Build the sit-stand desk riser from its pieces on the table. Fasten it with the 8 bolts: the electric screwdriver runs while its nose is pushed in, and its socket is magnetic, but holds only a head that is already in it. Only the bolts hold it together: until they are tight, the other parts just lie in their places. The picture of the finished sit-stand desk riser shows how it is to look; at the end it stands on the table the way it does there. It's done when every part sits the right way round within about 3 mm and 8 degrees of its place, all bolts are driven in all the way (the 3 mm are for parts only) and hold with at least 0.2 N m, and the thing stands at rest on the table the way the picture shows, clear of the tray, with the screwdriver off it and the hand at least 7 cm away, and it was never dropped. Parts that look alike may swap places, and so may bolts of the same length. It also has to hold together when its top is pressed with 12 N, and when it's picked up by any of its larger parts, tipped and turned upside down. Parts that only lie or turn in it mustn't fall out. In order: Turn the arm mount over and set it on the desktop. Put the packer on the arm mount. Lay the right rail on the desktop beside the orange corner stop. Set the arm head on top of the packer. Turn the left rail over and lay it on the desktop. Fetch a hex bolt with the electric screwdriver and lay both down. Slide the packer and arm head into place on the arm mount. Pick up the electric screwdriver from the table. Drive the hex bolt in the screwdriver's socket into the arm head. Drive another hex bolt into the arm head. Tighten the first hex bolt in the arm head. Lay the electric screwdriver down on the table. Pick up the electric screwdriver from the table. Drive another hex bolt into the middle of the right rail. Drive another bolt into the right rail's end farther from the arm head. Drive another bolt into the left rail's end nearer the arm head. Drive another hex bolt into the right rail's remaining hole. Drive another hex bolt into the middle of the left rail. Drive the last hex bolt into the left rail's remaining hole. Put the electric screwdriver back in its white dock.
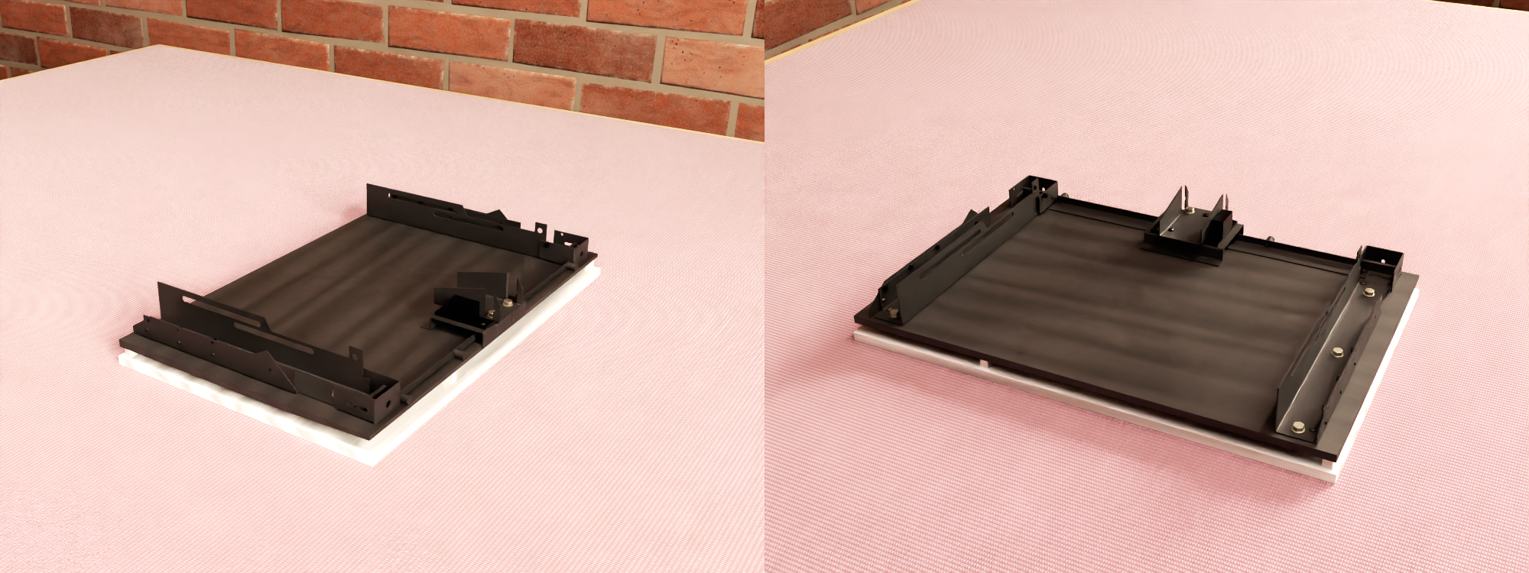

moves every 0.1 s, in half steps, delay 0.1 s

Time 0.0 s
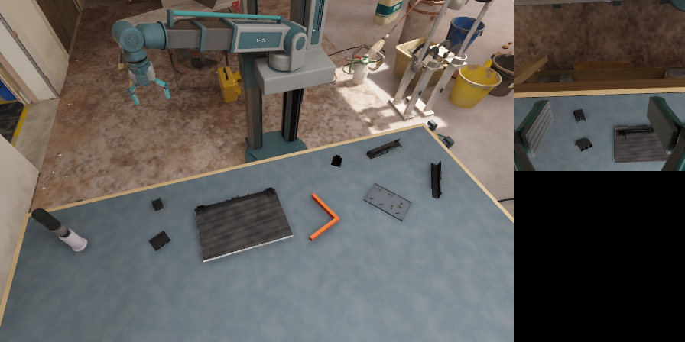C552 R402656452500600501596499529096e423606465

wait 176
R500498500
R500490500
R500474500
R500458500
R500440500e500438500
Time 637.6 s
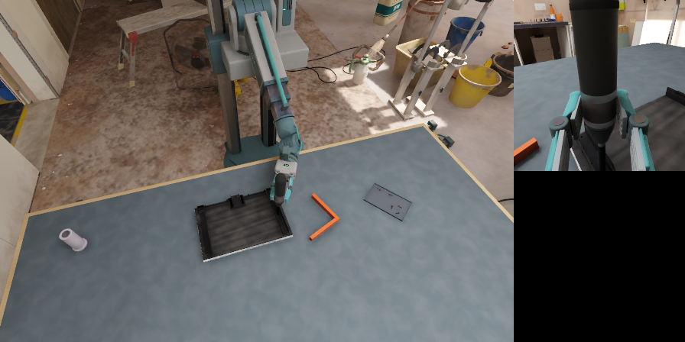C552 R517690370476500403403497524034e522679448

hold
hold
R500508498
hold
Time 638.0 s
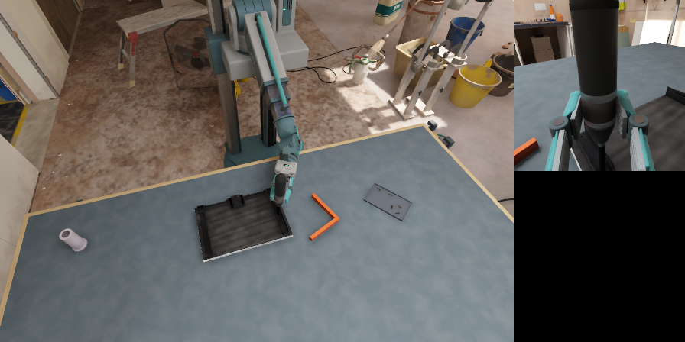C552 R517690370476500403403497524034e522679448

hold
hold
hold
hold
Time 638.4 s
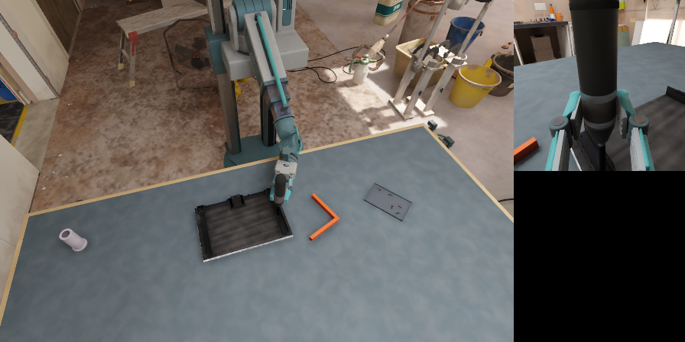C552 R517690370476501403403497524034e522679447

R500508498
hold
hold
R500508498
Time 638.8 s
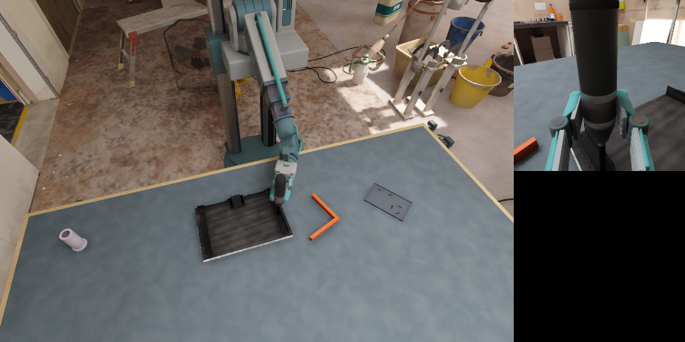C552 R517690370476501403403497524034e522679447

hold
R500508498
hold
R500508498
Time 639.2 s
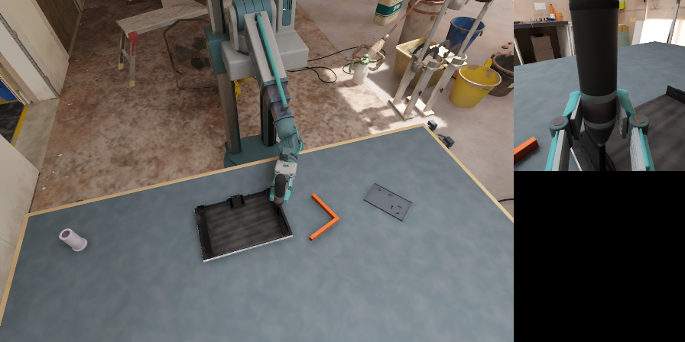C552 R517690370476501403403498524034e522679447

hold
hold
R500508498
hold
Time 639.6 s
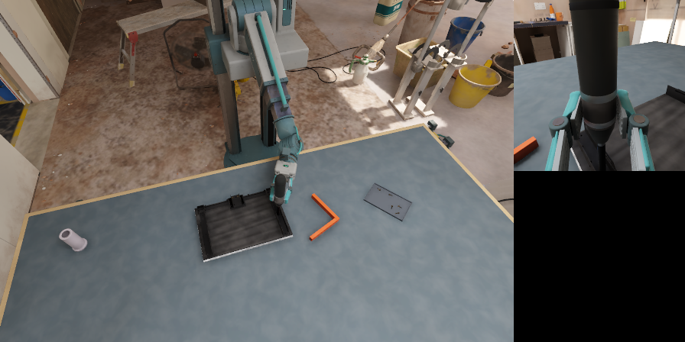C552 R517691370476501403403498524034e522680447

hold
hold
hold
hold
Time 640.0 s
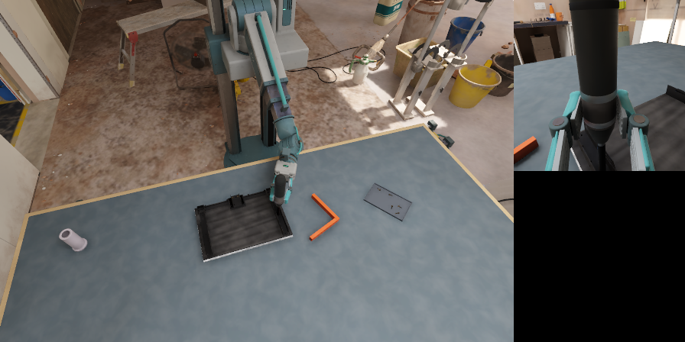C552 R517691370476501403403498524034e522680447

hold
hold
hold
hold
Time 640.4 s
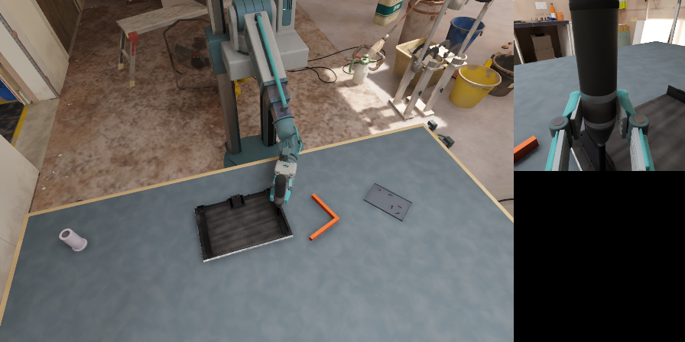C552 R517691370477501403403497523034e522680447

hold
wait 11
R500504498
R500502498
R498498500500498500500
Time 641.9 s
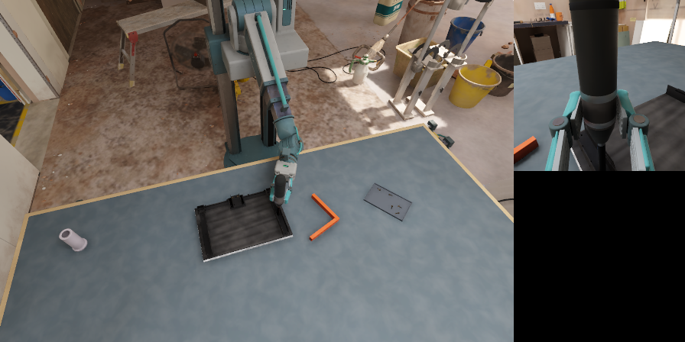C552 R517691370476501403403498524034e522680447

R498496500500496500500
R500494500500494500500
R500494500500492502500
R500492502
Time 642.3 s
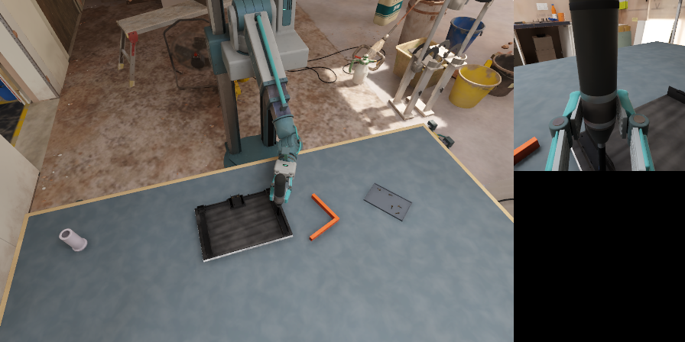C552 R517690370478501403403498522034e521679448

R498490502
R498490502
R498494502500500500500
R500498500
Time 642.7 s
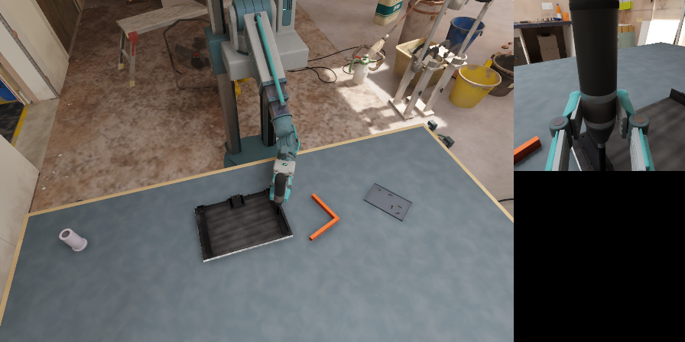C552 R517689370480501402402497520034e520678448

hold
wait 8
R500490500
R502478502
R504460499
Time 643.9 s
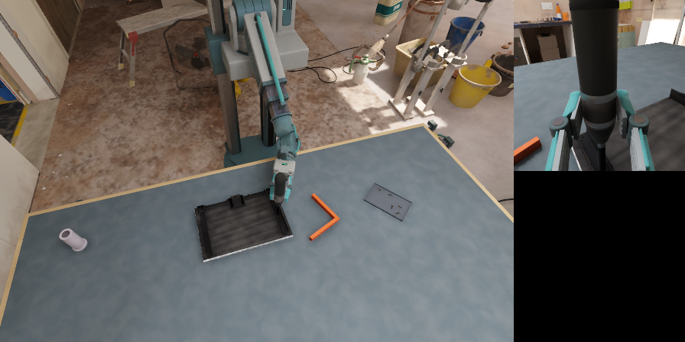C552 R517688370480501402402497520034e520678448

R506440499502500498500
R518442501507504489500
R540460509515508476500
R561488518523516462500
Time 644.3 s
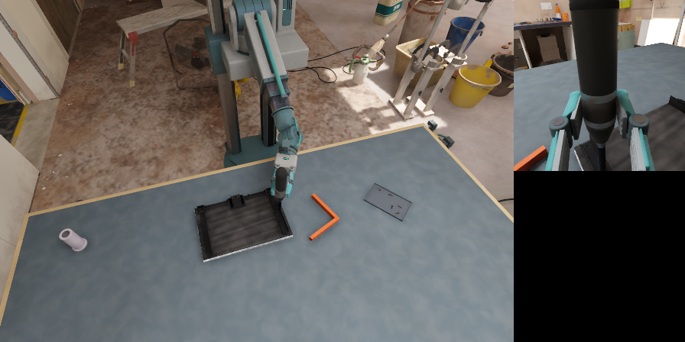C552 R518681370479504402402500521034e521671449

R580512523530520453500
R590526526535524449500
R598534525537528446500
R600534524537532446500
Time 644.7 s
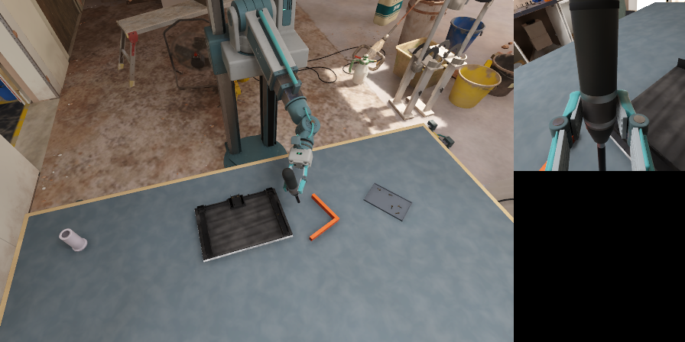C552 R529682373472525407408519533034e532662449

R601536526537536446500
R599536527537540448500
R596538525537542450500
R596536525536546453500
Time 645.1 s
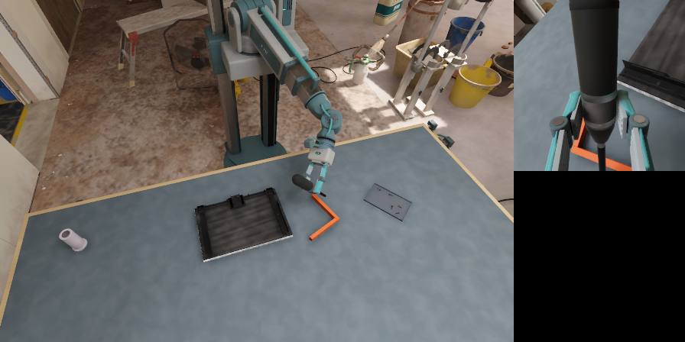C552 R543688376466551421425535556034e548655445

R594536525534550455500
R597534527533552459500
R597532527533554461500
R597530529533556465500
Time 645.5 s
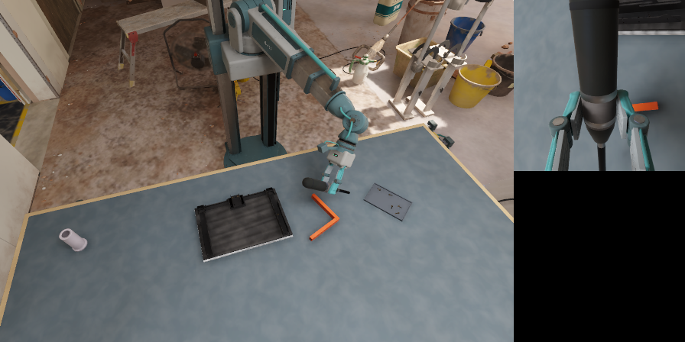C552 R556695380463573443452538579034e563650437

R597530529534560467500
R597530529534562471500
R597530527535564475500
R596528525533564479500
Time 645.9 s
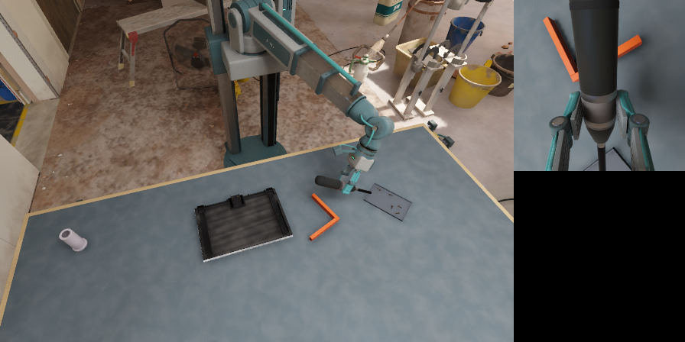C552 R571701385464588470486527595034e577647426

R594528523534564483500
R590530522533564487500
R586532520533562491500
R567536517528550496500
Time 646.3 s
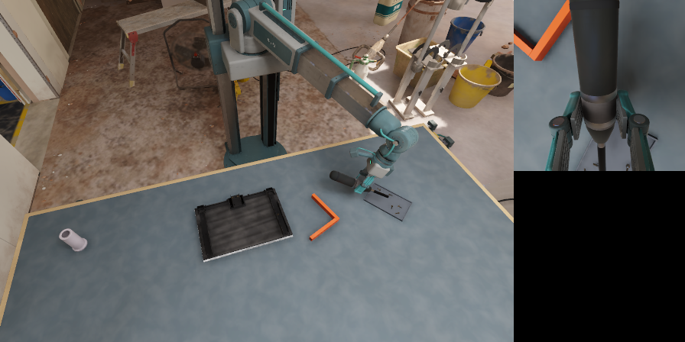C552 R585706390467594498521509597034e590648414

R542538510518532497500
R519532505
hold
hold
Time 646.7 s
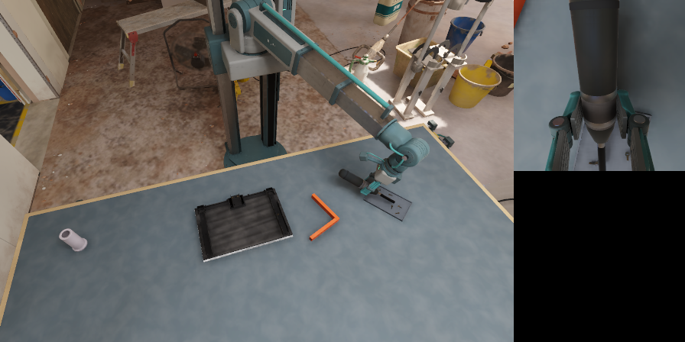C552 R592712393470594513538499593034e597653406

hold
hold
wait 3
R500498500502500502500
hold
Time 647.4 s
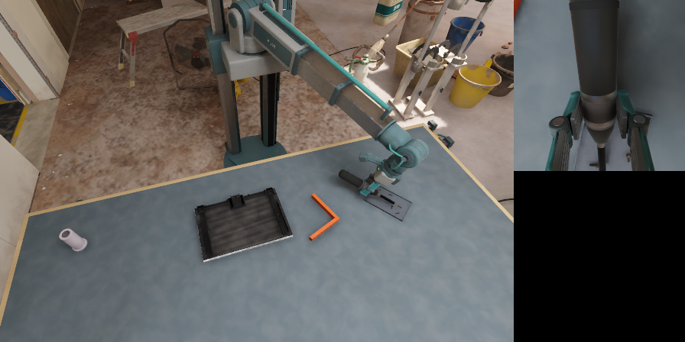C552 R592713393470594513538499592034e597654406

hold
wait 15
R502498500
R506500497500502500500
R514502496
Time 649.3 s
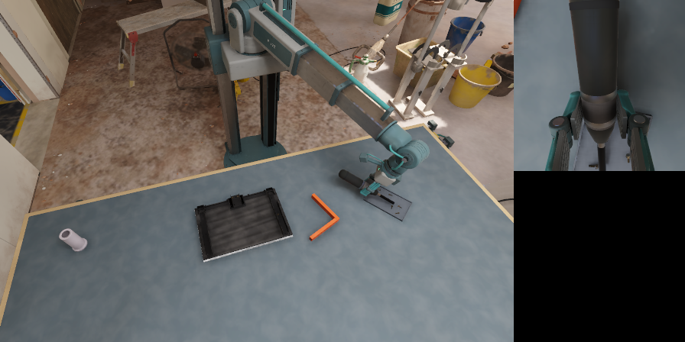C552 R592713393470594514538498592034e598654405

R519506493
R525506492500502502500
R527504490
R527502490
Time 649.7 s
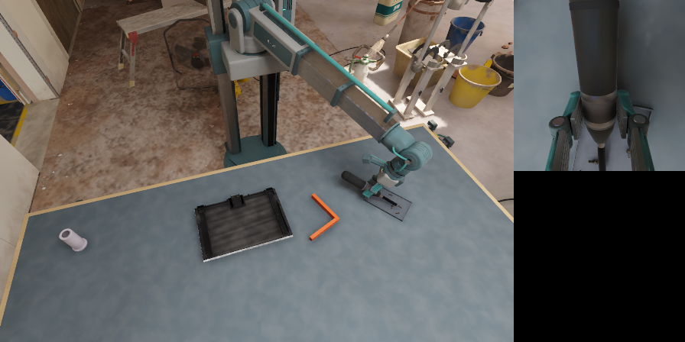C552 R595714392470594515539498592034e600655404

R529500488
R528500486500498500500
R521500479500488500500
R510500468500476500500
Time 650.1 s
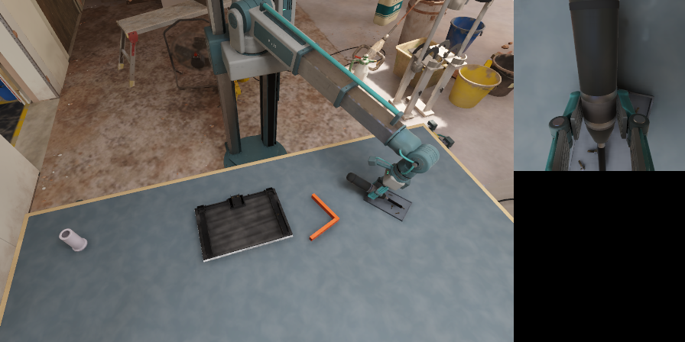C552 R599715390469594515539499592034e604656402

R495500452500458500500
R487498439500446500500
R486498429500438500500
R491496424500434500500
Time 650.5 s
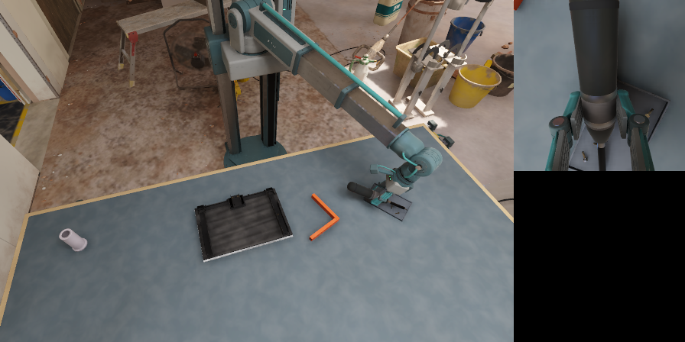C552 R599715380467594507513498599034e605656398

R497496424498432500500
R506496428498434500500
R514496443498442500500
R517496463498454500500
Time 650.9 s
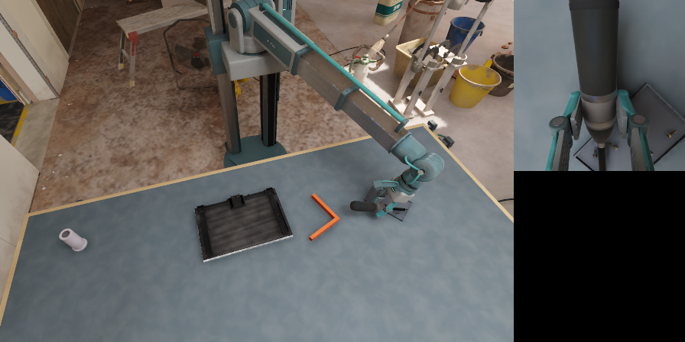C552 R600715369467594496481498598034e605656395

R521498491498470500500
R524500513
R528500526
R527500531
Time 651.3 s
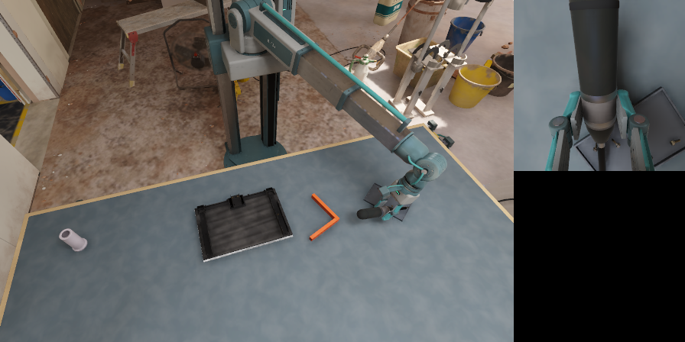C552 R603715367468594490465499594034e607656395

R520498525
R513498518
hold
hold
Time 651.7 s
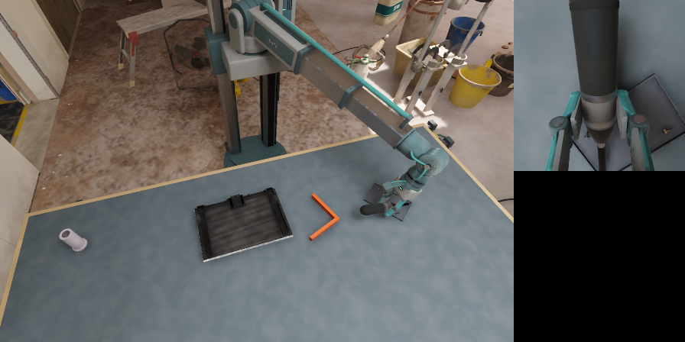C552 R606715371469594489465499594034e610656399

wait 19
R500498502
R502498502
R504498501500498502500
R507500495500492500500
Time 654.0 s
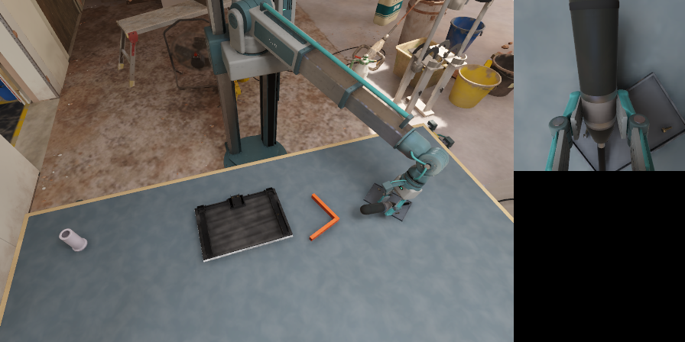C552 R607715371469594490465499594034e610656399

R510504484502482498500
R516506473503472495500
R521510463505462493500
R524510456505456491500
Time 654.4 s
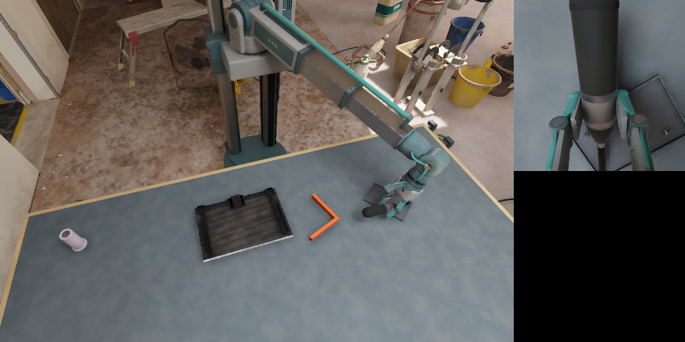C552 R608715369470595488458498591034e610656398

R524512458498456486500
R518508473479462479500
R512504486461470469500
R506502499448478461500
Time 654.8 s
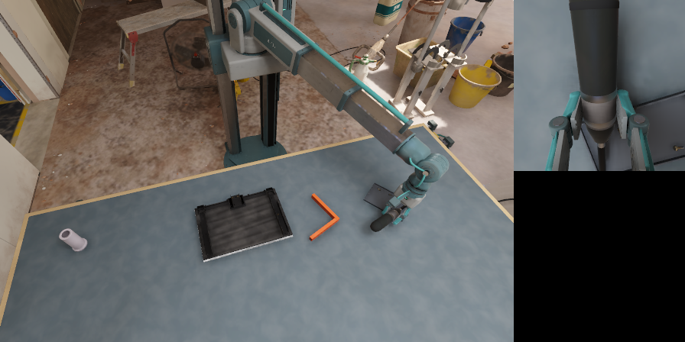C552 R612717362480597483438501578034e608657395

R502500502448482463500
R500498502462488475500
R502498502485494492500
R502498500514504512500
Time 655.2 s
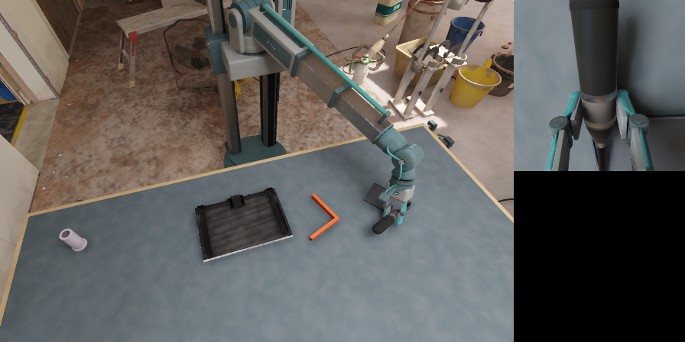C552 R612717362503590457434534567034e596660409

R502498500534512529500
R504498497548516540500
R504498497555518545500
R504500497557520547500
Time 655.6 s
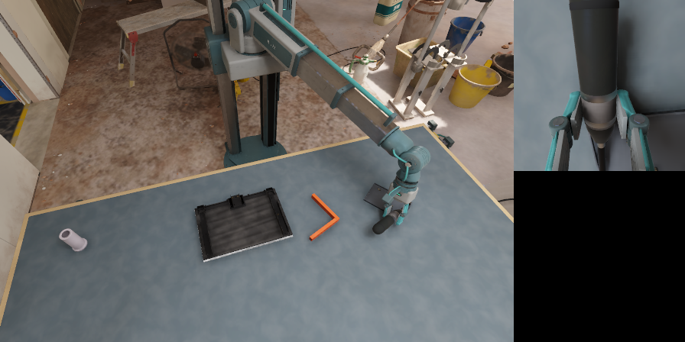C552 R612717362492595470434518573034e602658402

R504500499557522548500
R502498500555522549500
R502496500553520547500
R502496500546518542500
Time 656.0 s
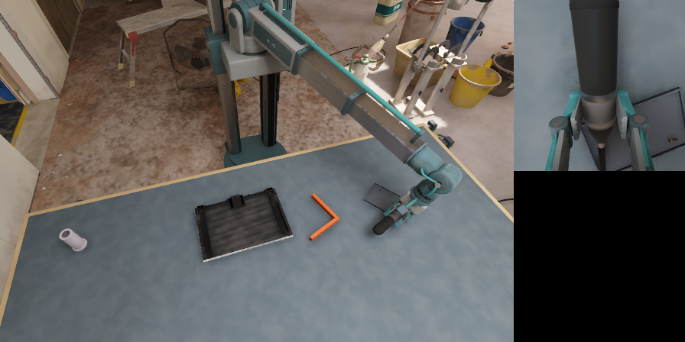C552 R612718362468595502442479579034e616659383

R502494500537514533500
R496494499523510521500
R491492495507506509500
R485486492490500497500
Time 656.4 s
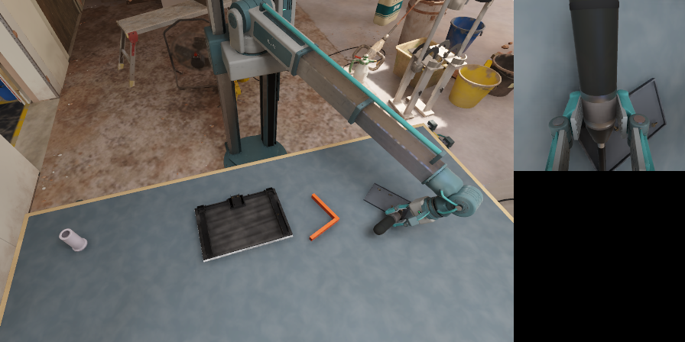C552 R612718362451584525454451574034e626664370

R482482490472492488500
R483476492457486480500
R485476494451482479500
R489478495457484480500
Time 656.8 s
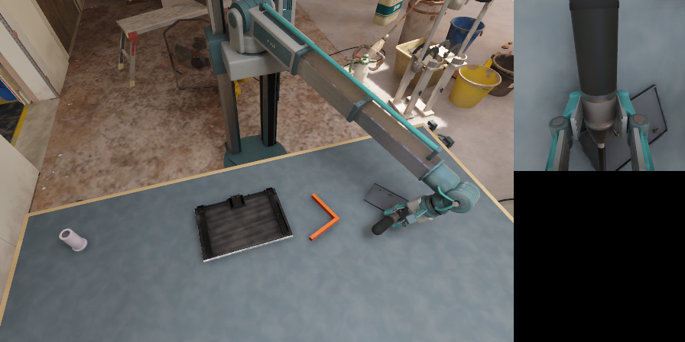C552 R610716360455588515451461578034e622660374

R494482497468488486500
R497488496481494491500
hold
hold
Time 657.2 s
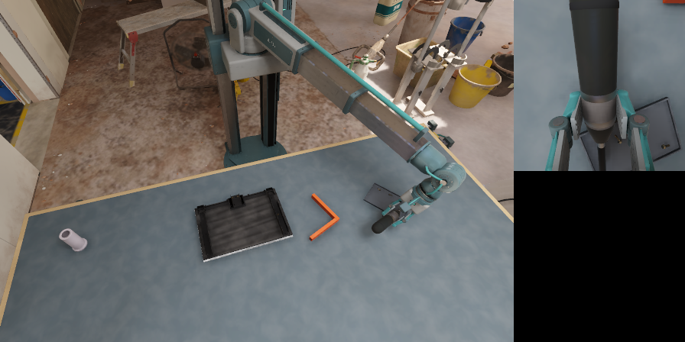C552 R609713359463593494443482580034e615655385

hold
hold
hold
hold
hold
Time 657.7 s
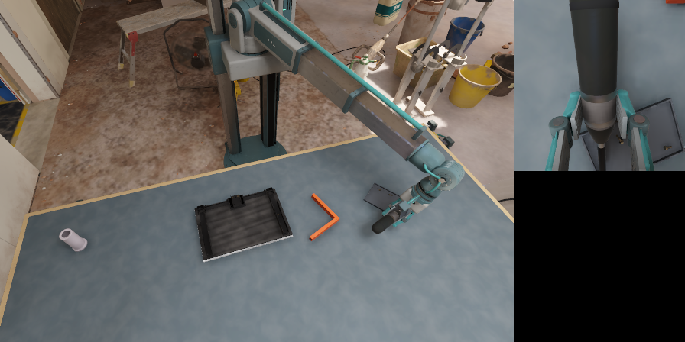C552 R609713359464593493442484580034e615655386

hold
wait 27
R498490500
R491468495
R477446491499500504500
